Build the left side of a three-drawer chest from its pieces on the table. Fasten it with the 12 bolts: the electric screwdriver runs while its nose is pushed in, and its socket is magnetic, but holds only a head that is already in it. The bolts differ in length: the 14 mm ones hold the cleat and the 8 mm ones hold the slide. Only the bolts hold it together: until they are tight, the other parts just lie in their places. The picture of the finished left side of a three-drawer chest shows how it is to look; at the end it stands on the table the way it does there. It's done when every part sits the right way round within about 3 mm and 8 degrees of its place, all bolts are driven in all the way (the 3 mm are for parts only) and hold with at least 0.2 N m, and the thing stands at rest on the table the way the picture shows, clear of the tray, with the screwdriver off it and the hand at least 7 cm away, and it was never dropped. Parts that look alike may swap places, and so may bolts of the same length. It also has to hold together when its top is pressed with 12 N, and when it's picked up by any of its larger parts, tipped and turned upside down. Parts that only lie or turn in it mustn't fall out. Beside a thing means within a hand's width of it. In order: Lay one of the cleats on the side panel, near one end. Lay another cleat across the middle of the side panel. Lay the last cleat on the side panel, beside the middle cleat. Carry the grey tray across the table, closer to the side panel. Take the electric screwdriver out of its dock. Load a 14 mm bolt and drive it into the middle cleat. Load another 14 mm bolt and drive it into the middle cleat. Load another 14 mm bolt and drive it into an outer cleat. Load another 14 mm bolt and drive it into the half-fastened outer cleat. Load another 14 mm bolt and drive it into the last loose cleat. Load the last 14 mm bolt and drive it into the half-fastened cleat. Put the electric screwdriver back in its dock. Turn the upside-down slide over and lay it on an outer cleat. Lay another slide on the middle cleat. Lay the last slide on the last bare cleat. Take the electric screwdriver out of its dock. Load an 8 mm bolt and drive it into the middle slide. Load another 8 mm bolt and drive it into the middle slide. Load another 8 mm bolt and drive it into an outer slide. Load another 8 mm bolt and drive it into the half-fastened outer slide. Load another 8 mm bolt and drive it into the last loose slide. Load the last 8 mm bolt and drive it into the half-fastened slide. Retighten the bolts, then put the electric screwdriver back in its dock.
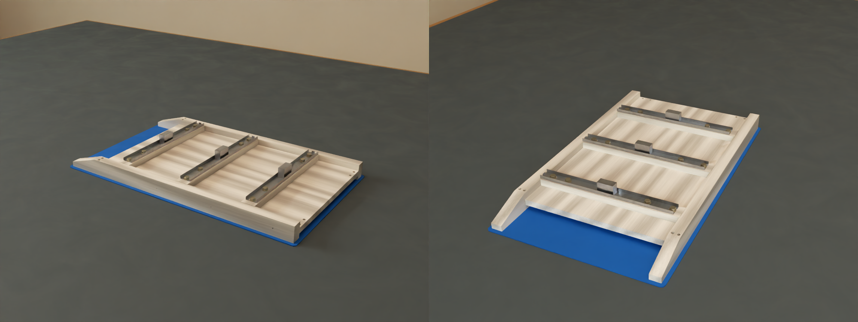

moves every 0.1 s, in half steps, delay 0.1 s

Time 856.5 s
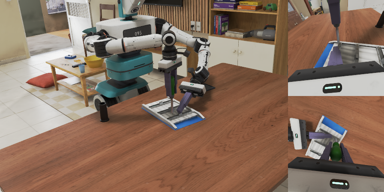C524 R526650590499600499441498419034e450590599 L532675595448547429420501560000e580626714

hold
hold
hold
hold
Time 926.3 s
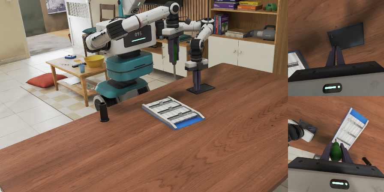C524 R534625641499600498441498419034e466573611 L566680676499600498590502543006e594602745

L500494500
hold
hold
hold
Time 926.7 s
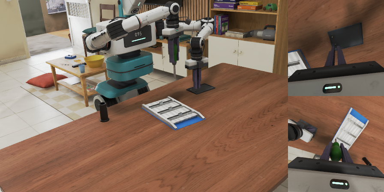C524 R534625641499600498441498419034e466574611 L567678676498600499590502543011e594602745

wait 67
L500498500497498497500
L500494500493498496500
L501490498485496493503
L501484498476492485500
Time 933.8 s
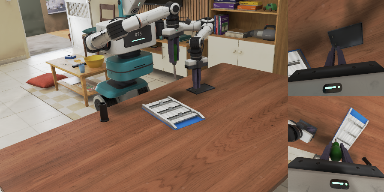C524 R534625641499600498441498419034e466574611 L567678676500600496590502544011e594601747

L501486498470490483500
L501494498470490483495
L500506500478494489500
L500514500488498495500
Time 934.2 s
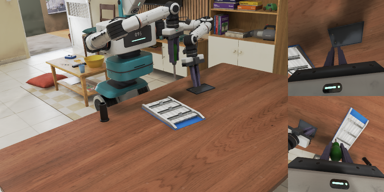C524 R534625641499600498441498419034e466574611 L567675676513596476587501550014e594602756

L500514500
L498508499
hold
hold
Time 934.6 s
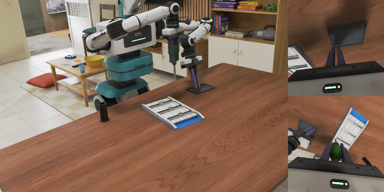C524 R534625641499600498441498419034e466574611 L567677676515595471586502550009e593604758

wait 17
L500500500500500500503
L500500500500500500503
L500500500500500500503
L499500502500500500496
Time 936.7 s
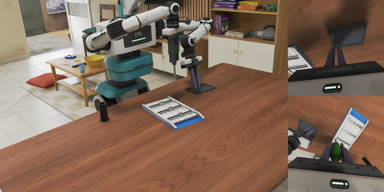C524 R534625641499600498441498419034e466574611 L567678676515595471586502550012e593604758

hold
hold
hold
hold
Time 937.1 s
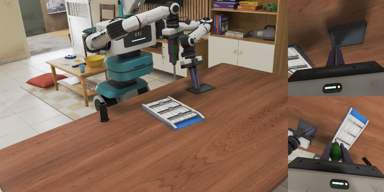C524 R534625641499600498441498419034e466574611 L566678676515595471586502550005e593604758

hold
L501502498500504503500
L500506497499512507500
L498510499497522513500
L498512499494528516500
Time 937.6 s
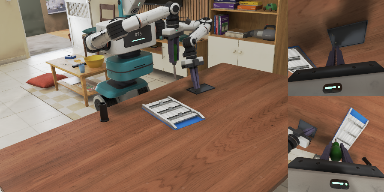C524 R534625641499600498441498419034e466574611 L566679675509595470589505544005e593604760

L500512497492528516500
L500510497491524514500
L500510497495516509500
L501510498496508505500
